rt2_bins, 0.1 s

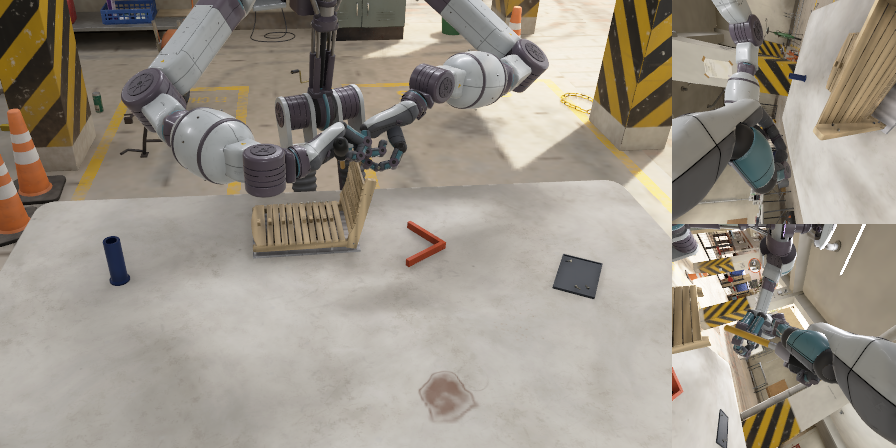R 644 -210 326, 28 82 -49, -55 56 62, 0, tips 86 117 98, 31 58 100, 7 49 87. L 562 -143 254, 63 -36 -69, 38 92 -13, 0, tips 24 -51 133, 28 -66 135, 9 -55 84. Base. Camera 1711 -815 966, -75 37 -54, 44 90 0

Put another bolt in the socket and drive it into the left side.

0 137 129 133 128 129 127 255 128 128 128 128 128 128 128 128 128 124 118 127 129 125 126 255 128 128 128 128 128 128 128 127 127 128 128 128
